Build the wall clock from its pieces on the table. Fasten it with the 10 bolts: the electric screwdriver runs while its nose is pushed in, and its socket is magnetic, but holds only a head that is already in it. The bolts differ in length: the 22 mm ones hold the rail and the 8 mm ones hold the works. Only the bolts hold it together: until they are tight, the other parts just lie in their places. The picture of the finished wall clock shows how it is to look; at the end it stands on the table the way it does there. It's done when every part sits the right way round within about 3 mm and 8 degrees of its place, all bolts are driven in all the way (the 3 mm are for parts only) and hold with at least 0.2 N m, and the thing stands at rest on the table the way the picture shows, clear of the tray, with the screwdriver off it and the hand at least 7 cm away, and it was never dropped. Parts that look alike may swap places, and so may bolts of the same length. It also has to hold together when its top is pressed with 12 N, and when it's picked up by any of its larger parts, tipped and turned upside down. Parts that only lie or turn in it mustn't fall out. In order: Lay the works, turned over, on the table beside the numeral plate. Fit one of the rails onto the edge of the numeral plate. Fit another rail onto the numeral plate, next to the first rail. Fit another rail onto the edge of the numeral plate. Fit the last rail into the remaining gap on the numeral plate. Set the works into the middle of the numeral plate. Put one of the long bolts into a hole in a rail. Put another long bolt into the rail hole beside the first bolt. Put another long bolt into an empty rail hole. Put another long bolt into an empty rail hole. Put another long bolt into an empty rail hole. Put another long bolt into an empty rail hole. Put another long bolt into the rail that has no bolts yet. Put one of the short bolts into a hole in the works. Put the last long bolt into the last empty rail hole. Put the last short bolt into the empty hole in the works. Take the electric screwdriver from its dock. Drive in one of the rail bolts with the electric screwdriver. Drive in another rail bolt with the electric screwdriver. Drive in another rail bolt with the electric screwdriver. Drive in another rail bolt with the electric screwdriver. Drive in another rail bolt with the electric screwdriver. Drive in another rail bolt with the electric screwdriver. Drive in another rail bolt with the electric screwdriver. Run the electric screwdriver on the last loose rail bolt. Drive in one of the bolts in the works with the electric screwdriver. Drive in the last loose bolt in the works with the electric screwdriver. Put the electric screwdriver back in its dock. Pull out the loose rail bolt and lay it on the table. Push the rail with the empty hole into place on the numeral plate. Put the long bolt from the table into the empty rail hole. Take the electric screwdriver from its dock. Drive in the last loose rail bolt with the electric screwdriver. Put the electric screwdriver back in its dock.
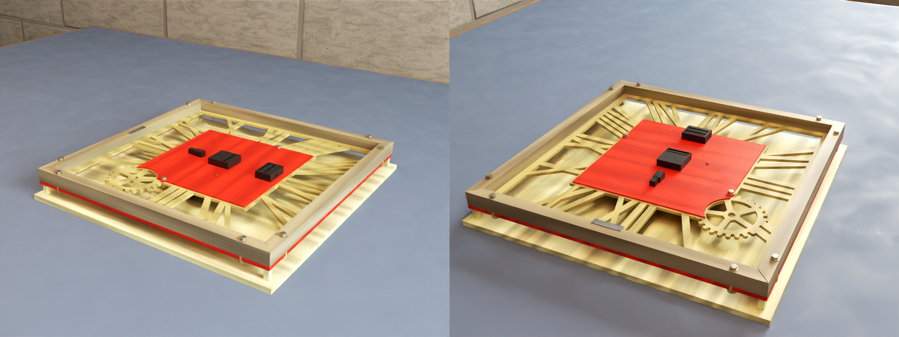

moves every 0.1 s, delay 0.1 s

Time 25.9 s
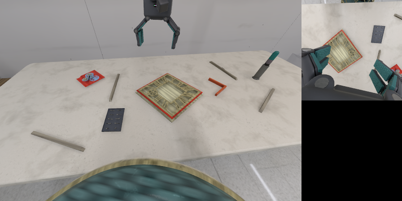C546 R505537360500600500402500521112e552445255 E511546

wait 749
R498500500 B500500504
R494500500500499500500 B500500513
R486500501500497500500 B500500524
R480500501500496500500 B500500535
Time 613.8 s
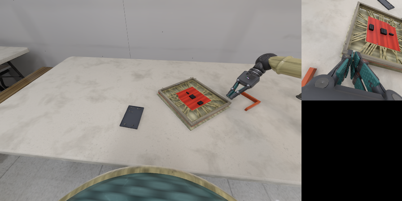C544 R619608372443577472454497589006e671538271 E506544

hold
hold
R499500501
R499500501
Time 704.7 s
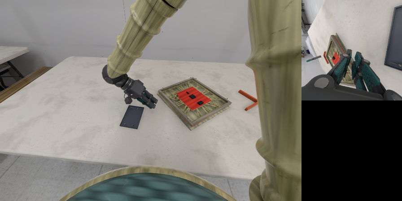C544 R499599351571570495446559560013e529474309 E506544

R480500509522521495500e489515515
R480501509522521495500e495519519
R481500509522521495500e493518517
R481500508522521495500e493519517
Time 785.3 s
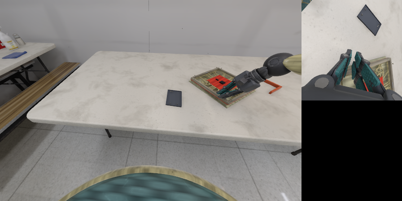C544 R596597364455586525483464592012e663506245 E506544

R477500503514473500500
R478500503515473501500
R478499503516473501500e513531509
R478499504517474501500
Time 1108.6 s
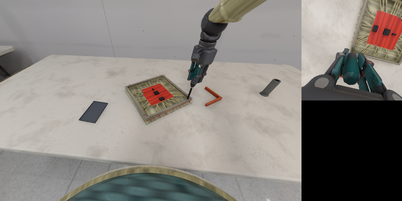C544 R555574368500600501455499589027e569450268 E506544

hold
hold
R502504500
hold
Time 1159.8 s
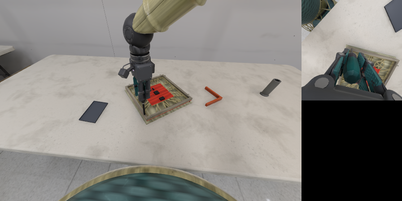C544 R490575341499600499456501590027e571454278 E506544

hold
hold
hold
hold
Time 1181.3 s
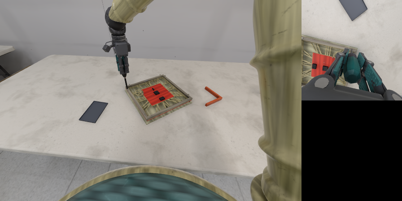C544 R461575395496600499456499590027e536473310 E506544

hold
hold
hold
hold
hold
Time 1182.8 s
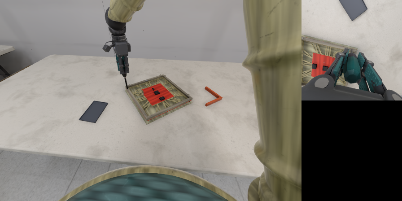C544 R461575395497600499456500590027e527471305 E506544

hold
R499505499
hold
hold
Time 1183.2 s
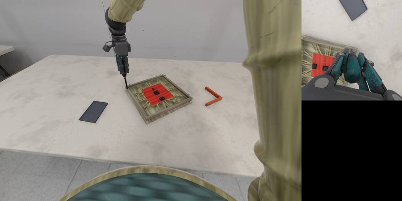C544 R461575395496600499456500590027e527471305 E506544

hold
hold
hold
hold
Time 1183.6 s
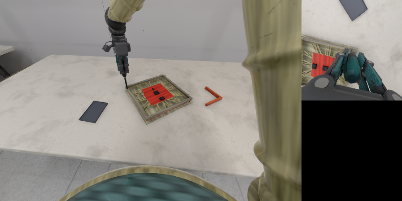C544 R461575395496600499456500590027e527471305 E506544

hold
hold
hold
hold
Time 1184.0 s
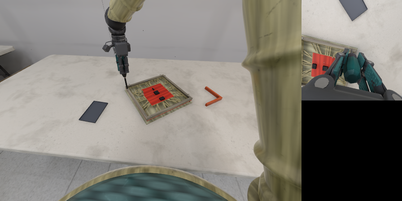C544 R461575395496600499456500590027e527471305 E506544

hold
hold
hold
hold
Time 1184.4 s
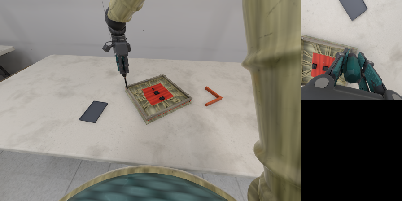C544 R461575395496600499456500590027e527471305 E506544

hold
hold
hold
hold
hold
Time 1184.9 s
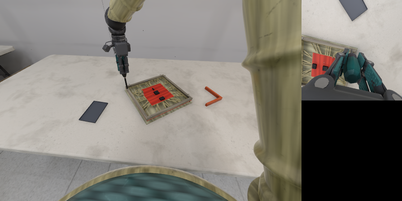C544 R461575395496600499456500590027e527471305 E506544

hold
hold
hold
hold
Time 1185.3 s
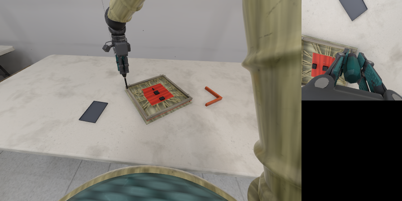C544 R461575395496600499456500590027e527471305 E506544

hold
hold
hold
hold
hold
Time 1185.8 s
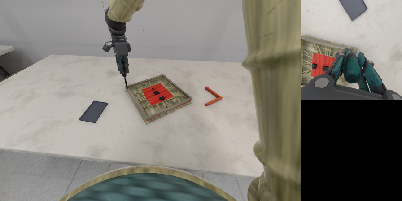C544 R461575395496600499456500590027e527471305 E506544

hold
hold
hold
hold
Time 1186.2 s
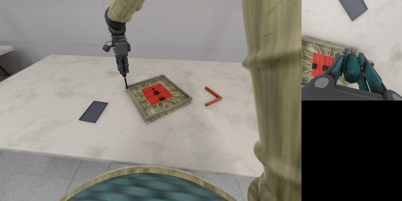C544 R461575395496600499456500590027e527471305 E506544

hold
hold
hold
hold
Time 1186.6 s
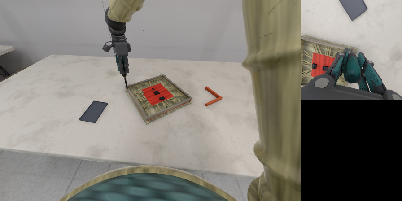C544 R461575395496600499456500590027e527471305 E506544

hold
hold
hold
hold
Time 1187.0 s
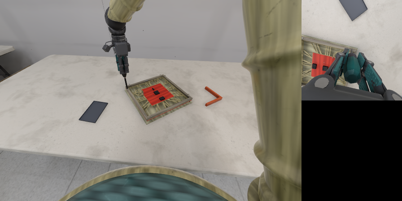C544 R461575395496600499456500590027e527471305 E506544

hold
hold
hold
hold
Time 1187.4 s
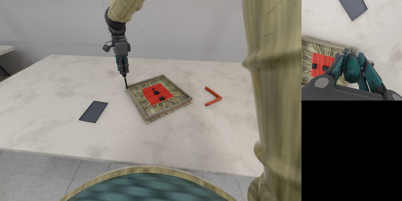C544 R461575395496600499456500590027e527471305 E506544

hold
hold
hold
hold
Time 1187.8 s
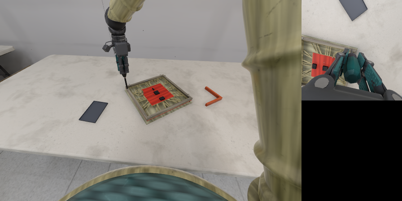C544 R461575395496600499456500590027e527471305 E506544

hold
hold
hold
hold
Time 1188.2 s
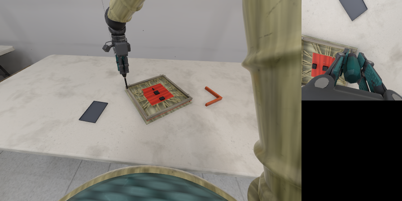C544 R461575395496600499456500590027e527471305 E506544

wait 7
R500498500
R500487500
R502480504
R505476510
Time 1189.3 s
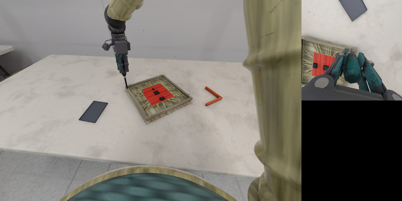C544 R461571395497600498456500590027e527470304 E506544

R509482519500500501500
R511494526499500501500e510511518
R509503524499500501500
R505509514
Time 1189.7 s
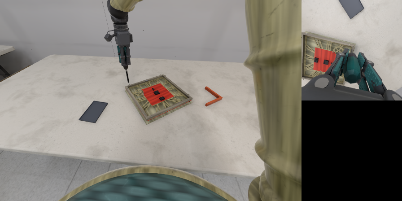C544 R465566404495600497456501590027e530474310 E506544

R501508504
R500504500
hold
hold
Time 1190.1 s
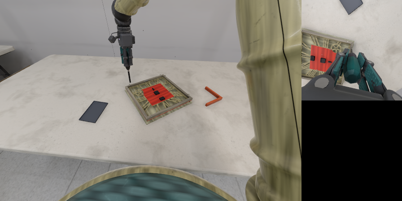C544 R466569406495600497456501590027e530475311 E506544

hold
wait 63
R499499499
R496502496
R493504494
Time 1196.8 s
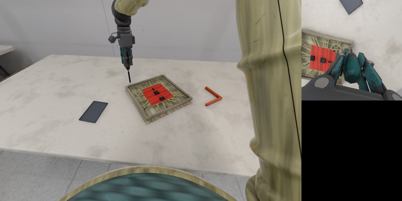C544 R465570405495600497456501590027e530475311 E506544

R494505496
R497504499
R500502500
R501501500
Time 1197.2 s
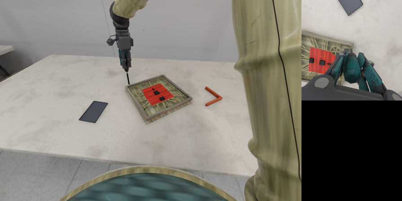C544 R464572404495600497456501590027e529475311 E506544

hold
R500502500
R501503500
R501504500
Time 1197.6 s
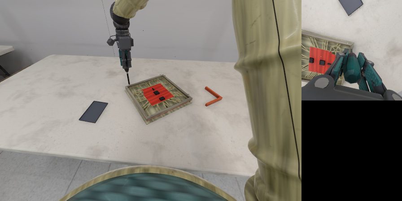C544 R464572405495600497456501590027e529475311 E506544

R501504500
R500504500
R499504500
R499504499
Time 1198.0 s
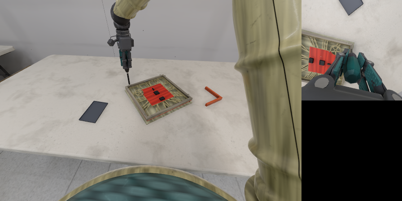C544 R464573405495600497456501590027e529475311 E506544

R500503499
R500503499
R500503499
R500504499
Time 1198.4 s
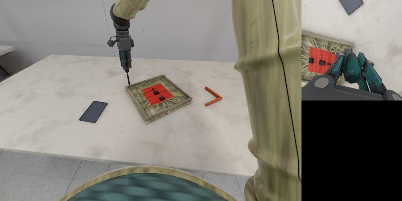C544 R464573404495600497456500590027e529475311 E506544

hold
R500503499
hold
hold
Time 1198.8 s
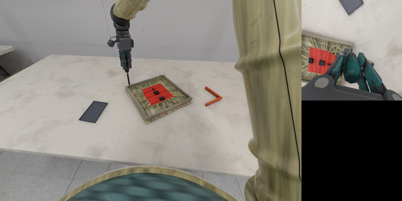C544 R464573404495600498456500590027e529475311 E506544

hold
hold
hold
hold
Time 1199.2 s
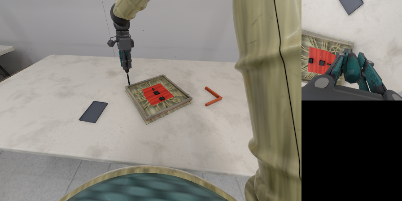C544 R464573404495600498456500590027e529475311 E506544

hold
R500504499
R500505499
hold
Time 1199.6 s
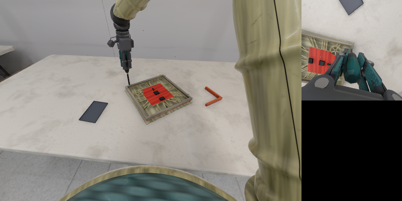C544 R464573404495600498456500590027e529475311 E506544

hold
hold
hold
R499505499
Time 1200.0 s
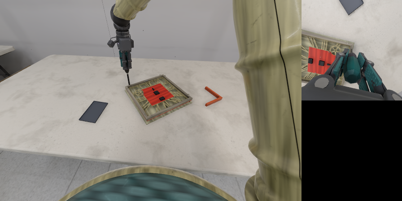C544 R464573404495600498456500590027e529475311 E506544

hold
hold
hold
R500504500
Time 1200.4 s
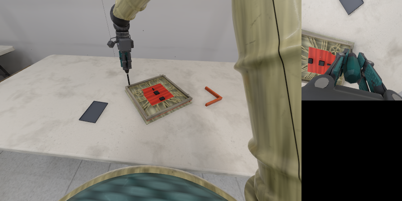C544 R464574404495600498456500590027e528475311 E506544

hold
hold
R500505499
hold
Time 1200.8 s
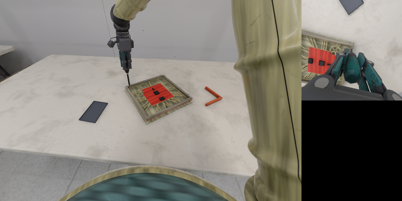C544 R464574404495600498456500590027e528475311 E506544

hold
hold
hold
hold
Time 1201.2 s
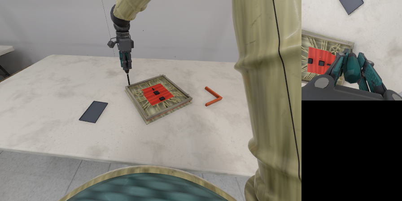C544 R464574404495600498456500590027e529475311 E506544

hold
hold
R499505499
hold
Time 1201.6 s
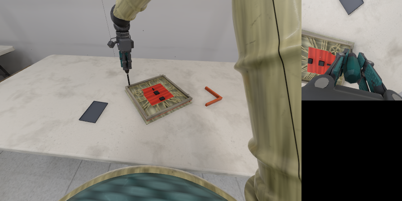C544 R464574404495600498456500590027e528475311 E506544

hold
R500504500
hold
hold
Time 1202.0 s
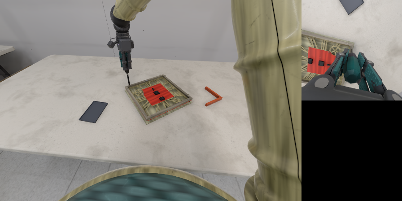C544 R464574404495600498456500590027e528475311 E506544

hold
R499505499
hold
hold
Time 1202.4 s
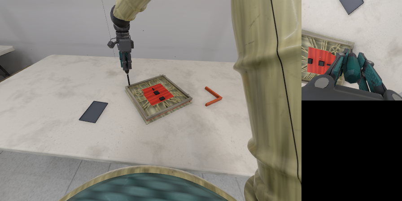C544 R464574404495600498456500590027e528475311 E506544

hold
hold
hold
hold
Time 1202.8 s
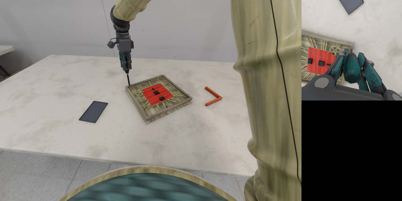C544 R464574404495600498456500590027e528475311 E506544

hold
hold
R500505499
hold
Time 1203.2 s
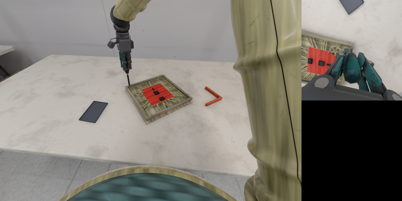C544 R464574404495600498456500590027e528475311 E506544

hold
hold
hold
hold
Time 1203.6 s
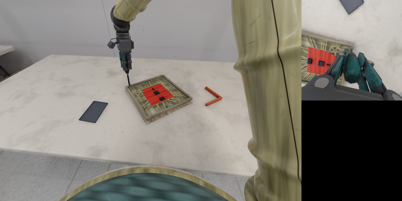C544 R464575404495600498456500590027e528475311 E506544

hold
hold
hold
R499505500
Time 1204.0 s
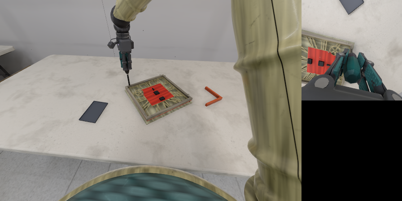C544 R464575404495600498456500590027e528475311 E506544

hold
hold
R500504499
hold
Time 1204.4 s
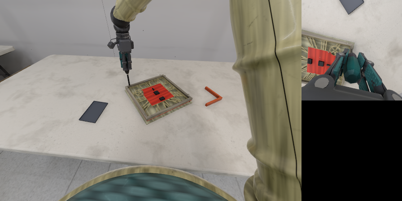C544 R464575404495600498456500590027e528475311 E506544

hold
hold
hold
R499505499
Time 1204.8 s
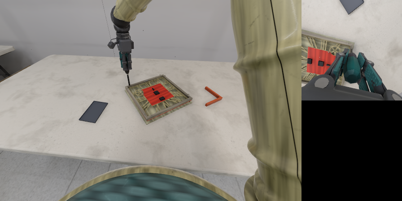C544 R464575404495600498456500590027e528475311 E506544

hold
hold
R500504499
hold
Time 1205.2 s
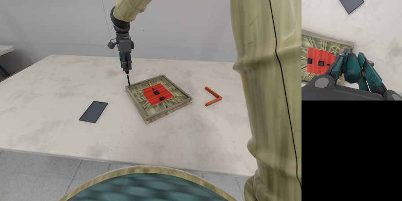C544 R464575404495600498456500590027e528475311 E506544

hold
hold
R499505499
hold
